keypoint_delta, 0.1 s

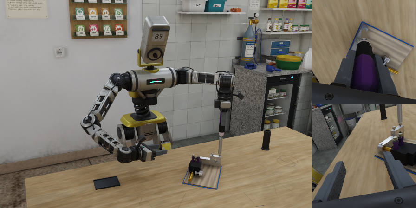R 31 659 1350, 81 13 57, 58 1 -82, 60. L 338 529 1395, 0 100 0, -8 0 -100, 27. Base. Camera 779, 0 30 95, 100 -1 0

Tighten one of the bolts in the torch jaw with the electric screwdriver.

R500500500 L500505501503499527498499473 B500500500
